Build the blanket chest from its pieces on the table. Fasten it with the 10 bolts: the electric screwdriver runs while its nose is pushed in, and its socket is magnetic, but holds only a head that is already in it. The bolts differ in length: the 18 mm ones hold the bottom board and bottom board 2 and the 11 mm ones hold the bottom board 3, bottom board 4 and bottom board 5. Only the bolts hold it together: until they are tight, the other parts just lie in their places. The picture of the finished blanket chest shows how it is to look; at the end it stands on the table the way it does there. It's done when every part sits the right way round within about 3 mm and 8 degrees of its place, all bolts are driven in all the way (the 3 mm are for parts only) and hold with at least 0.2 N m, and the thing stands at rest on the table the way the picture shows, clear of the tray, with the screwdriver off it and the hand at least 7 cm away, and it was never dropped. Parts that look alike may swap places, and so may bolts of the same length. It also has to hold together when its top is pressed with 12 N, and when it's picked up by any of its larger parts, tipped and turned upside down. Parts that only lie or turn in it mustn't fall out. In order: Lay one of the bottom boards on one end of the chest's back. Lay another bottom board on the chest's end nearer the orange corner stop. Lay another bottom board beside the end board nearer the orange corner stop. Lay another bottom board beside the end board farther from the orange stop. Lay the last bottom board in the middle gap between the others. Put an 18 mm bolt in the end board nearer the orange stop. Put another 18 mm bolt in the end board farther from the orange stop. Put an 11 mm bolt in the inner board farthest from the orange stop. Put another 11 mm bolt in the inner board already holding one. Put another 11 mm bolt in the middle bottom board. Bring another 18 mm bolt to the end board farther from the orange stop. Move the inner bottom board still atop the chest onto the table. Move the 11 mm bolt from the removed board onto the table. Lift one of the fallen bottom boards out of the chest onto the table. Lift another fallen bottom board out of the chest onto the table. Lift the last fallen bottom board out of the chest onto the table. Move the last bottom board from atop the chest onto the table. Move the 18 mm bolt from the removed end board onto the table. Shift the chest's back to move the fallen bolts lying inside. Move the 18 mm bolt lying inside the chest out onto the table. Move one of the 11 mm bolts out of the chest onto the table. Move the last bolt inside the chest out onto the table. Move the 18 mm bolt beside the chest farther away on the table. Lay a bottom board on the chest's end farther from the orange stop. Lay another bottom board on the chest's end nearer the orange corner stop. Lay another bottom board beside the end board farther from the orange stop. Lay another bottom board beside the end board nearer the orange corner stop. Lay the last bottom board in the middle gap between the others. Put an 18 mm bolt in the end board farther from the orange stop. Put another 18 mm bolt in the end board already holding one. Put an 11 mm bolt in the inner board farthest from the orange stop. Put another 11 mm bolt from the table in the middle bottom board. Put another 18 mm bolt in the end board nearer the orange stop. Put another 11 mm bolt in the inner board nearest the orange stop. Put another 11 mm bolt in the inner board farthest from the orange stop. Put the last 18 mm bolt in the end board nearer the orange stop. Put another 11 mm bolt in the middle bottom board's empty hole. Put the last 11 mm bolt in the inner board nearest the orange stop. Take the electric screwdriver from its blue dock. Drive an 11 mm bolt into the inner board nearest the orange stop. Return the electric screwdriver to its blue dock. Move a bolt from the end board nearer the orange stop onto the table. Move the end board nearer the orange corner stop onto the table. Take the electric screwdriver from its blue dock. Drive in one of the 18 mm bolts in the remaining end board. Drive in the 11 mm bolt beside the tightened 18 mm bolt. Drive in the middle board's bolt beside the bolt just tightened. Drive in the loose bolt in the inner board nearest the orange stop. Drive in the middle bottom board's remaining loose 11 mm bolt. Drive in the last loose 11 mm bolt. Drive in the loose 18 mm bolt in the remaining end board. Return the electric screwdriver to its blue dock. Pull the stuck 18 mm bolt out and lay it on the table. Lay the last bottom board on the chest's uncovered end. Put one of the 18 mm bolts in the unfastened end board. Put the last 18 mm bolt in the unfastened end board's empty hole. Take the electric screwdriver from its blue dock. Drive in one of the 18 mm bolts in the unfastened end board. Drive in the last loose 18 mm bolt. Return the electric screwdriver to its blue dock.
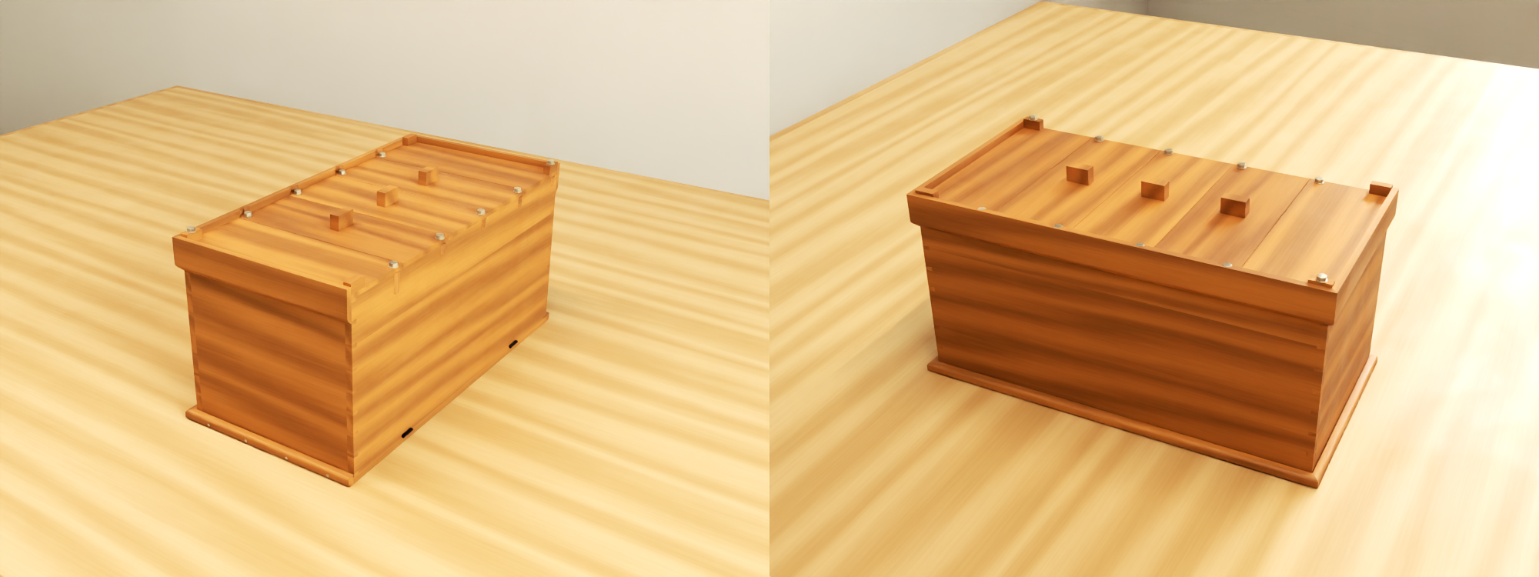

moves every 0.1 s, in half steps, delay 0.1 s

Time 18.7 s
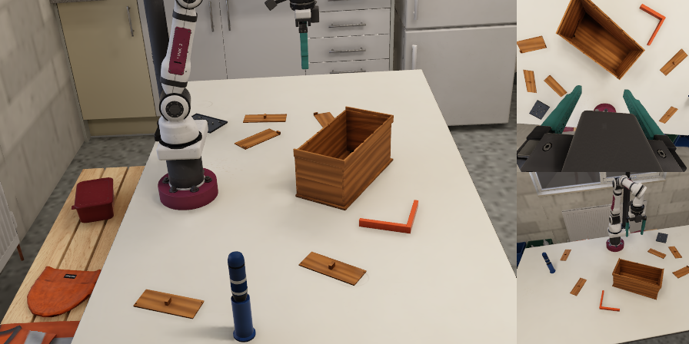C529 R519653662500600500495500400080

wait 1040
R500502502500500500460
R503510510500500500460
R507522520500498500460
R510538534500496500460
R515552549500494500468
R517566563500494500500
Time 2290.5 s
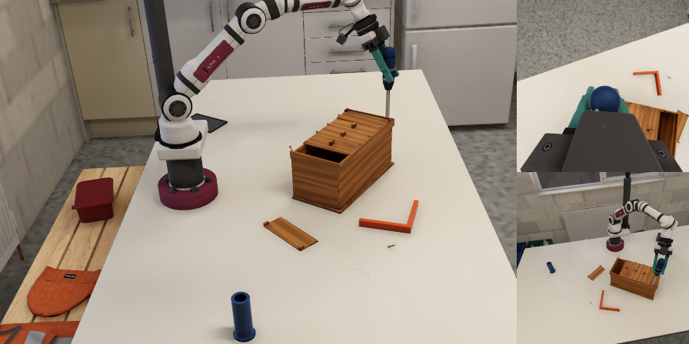C529 R580674673542587475449500414033

R470496462498548500500
R476496469498538500500
R485498479498526500500
R491498488500514500500
hold
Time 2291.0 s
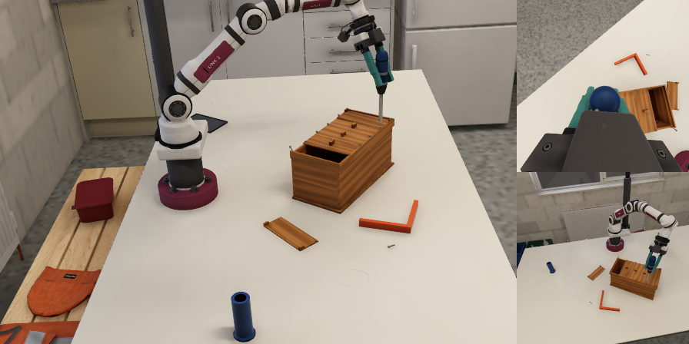C529 R573673664530587461422500438033

hold
hold
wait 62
R500502500
R500510498
R500516498
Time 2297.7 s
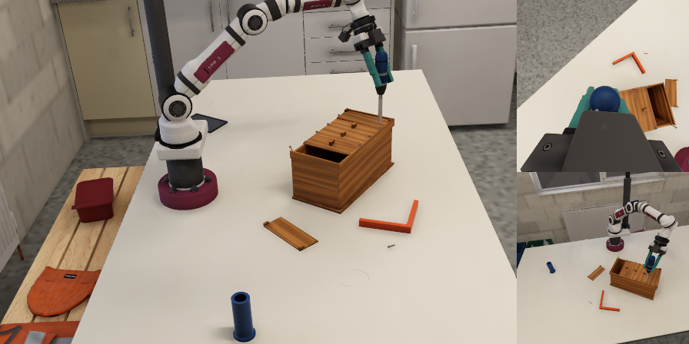C529 R573673664529587461420500440033

R500518498
R500514500
R502510500
R502506500
R500506498
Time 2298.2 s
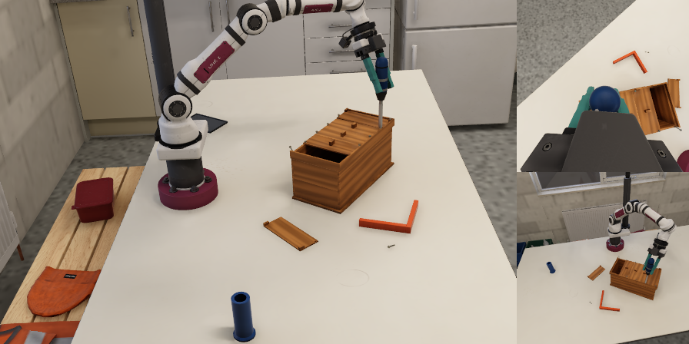C529 R573678663529587461420500440033

R500504498
R500506500
R502508502
R502508502
R502508502
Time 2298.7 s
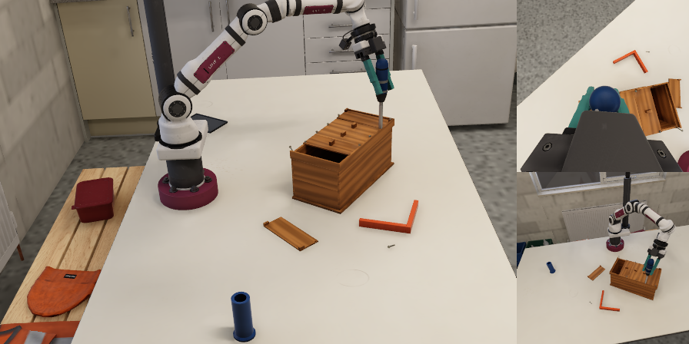C529 R573679663529587461420500440033

hold
R500508502
hold
hold
hold
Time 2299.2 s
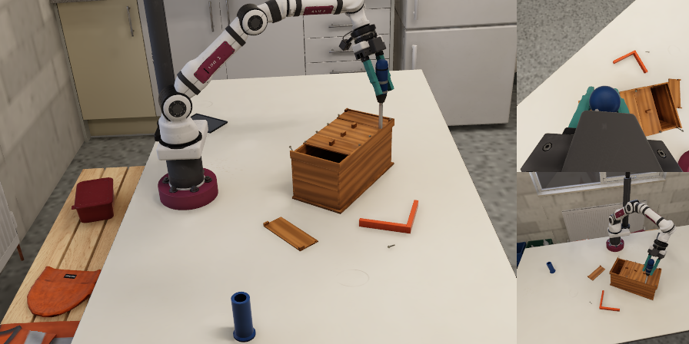C529 R573679663529587460420499440033

hold
hold
hold
hold
R502506500
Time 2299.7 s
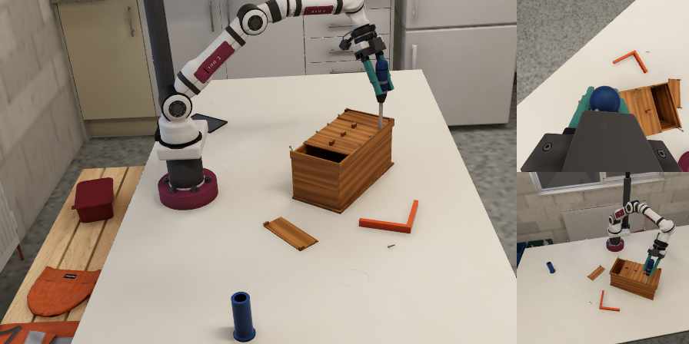C529 R573679663529587460420499440033

hold
hold
R502506500
hold
hold
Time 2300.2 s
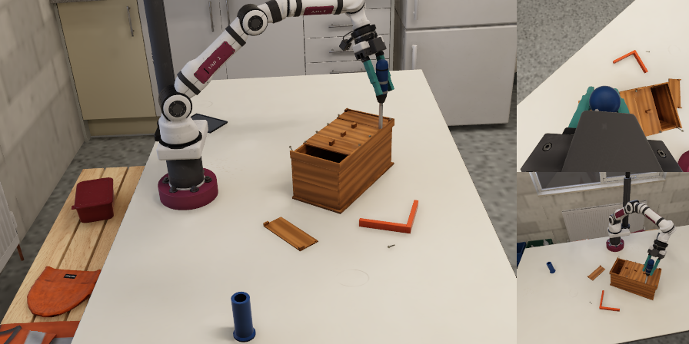C529 R573679663529587461420499440033

hold
R502506500
hold
hold
R502506500
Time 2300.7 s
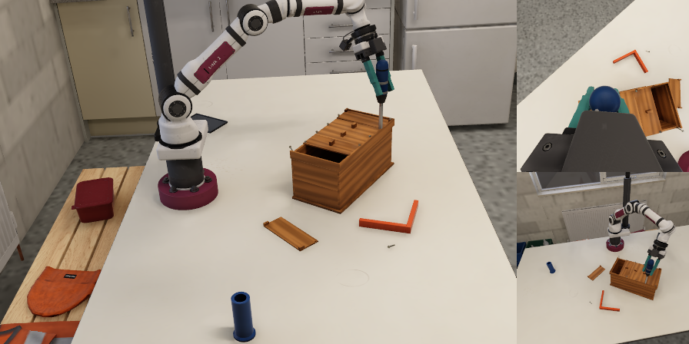C529 R573679663529587461420499440033

hold
hold
R500506500
hold
hold
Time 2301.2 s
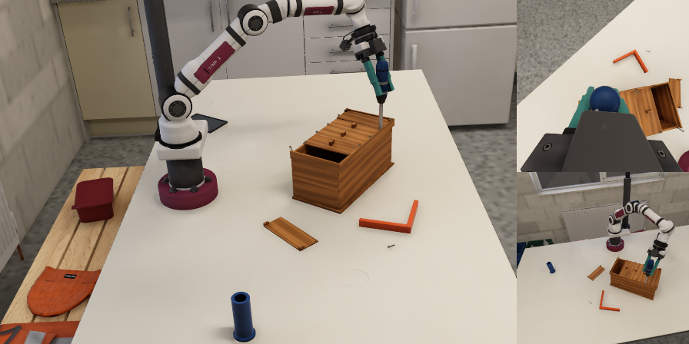C529 R573680663529587461420500440033

hold
hold
R502506500
hold
hold
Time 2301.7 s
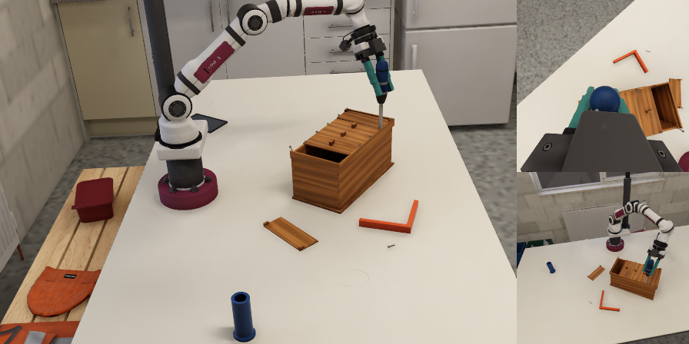C529 R573680663529587461420500440033

hold
hold
hold
hold
hold
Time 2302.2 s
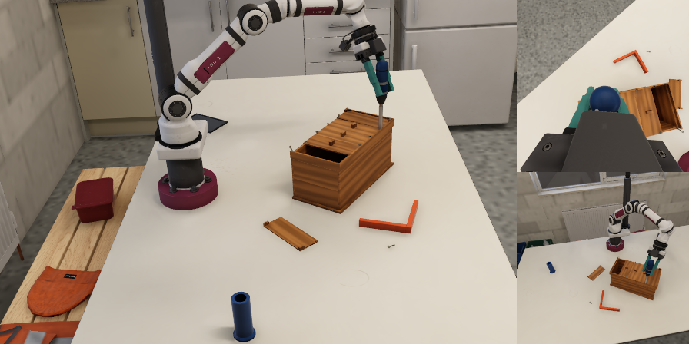C529 R573680663529587461421499439033

hold
hold
hold
R502502500498496500500
R502496502498494500500
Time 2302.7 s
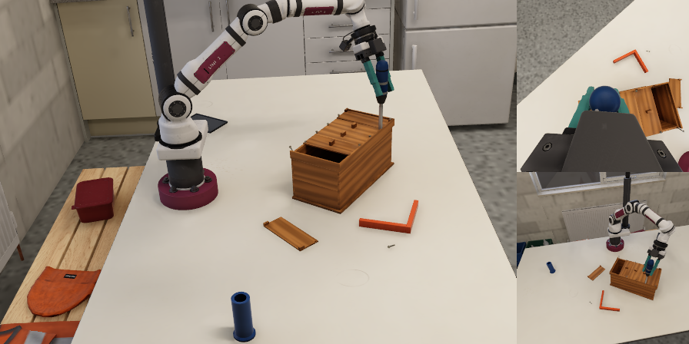C529 R573680663529587461420499439033

R500490500500494498500
R500484500
R500482500
hold
hold
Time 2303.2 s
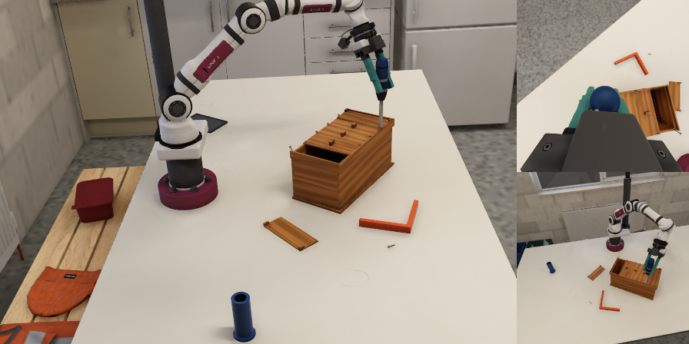C529 R573677663531587462423500437033

R500498500
hold
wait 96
R496496496500504500500
R489490489500512500500
R479486475500522502500
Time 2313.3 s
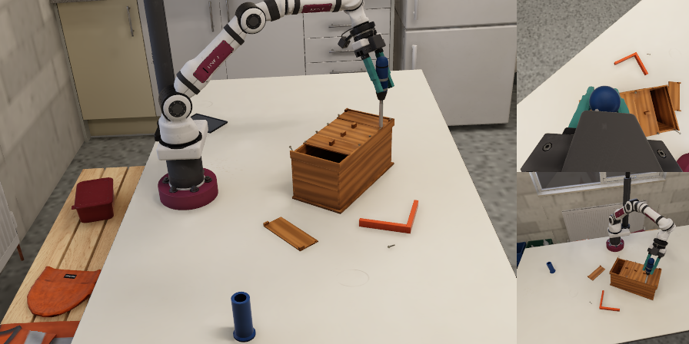C529 R573677663531587462422500437033

R470484462500532502500
R463486454500540500500
R461490454498540500500
R468492466498532500500
R479494479500520500500
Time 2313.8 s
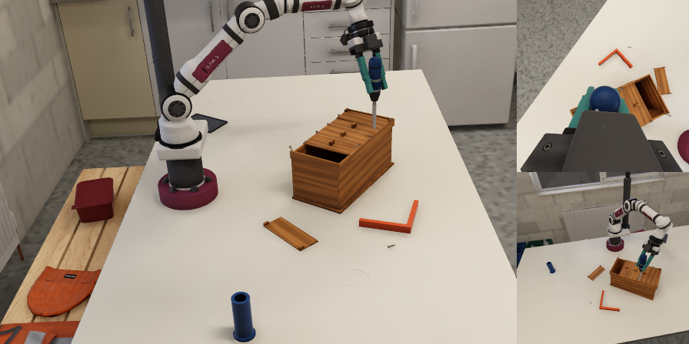C529 R566674654519587455408500461033

R491496490500510500500
R498498496
hold
hold
hold
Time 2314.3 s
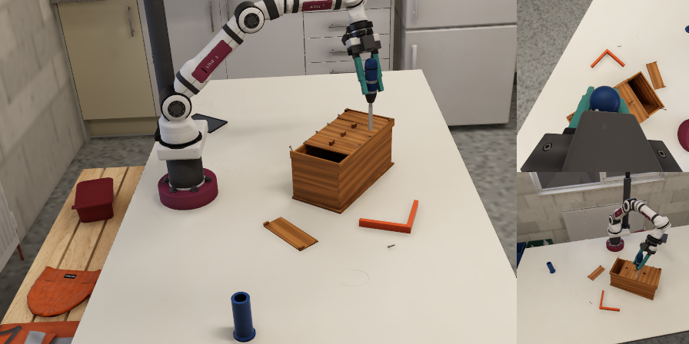C529 R563673651514587453405500470033

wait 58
R500502502
R500510502
R498516502
R498518502
R500514500
hold
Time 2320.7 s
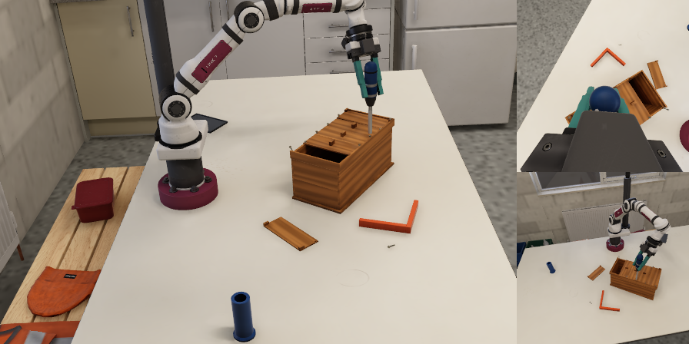C529 R563676651514587453405500470033

R500502498
R500502498
R500504498
R500506498
R500508498
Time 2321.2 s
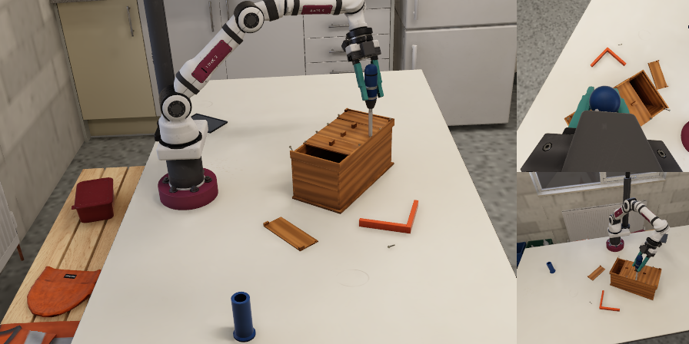C529 R563677651515587453405500470033

R500510500
R500510500
R500510500
R500510500
hold
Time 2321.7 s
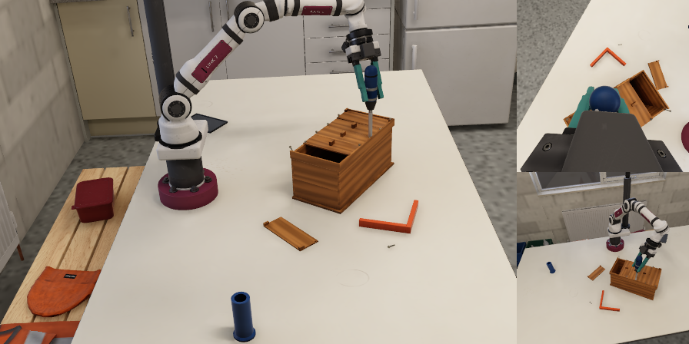C529 R563678651514587453405499470033

hold
hold
hold
hold
hold
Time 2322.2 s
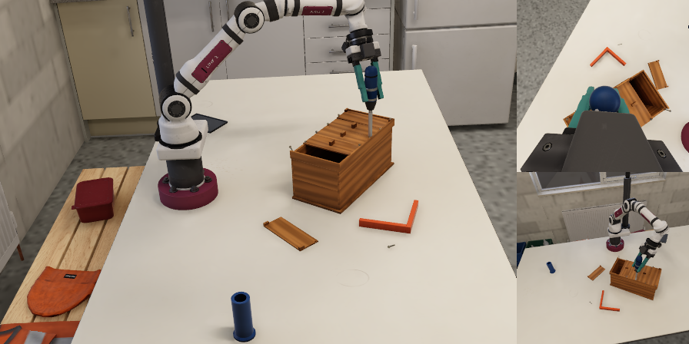C529 R563679651514587453405499470033

hold
hold
hold
hold
hold
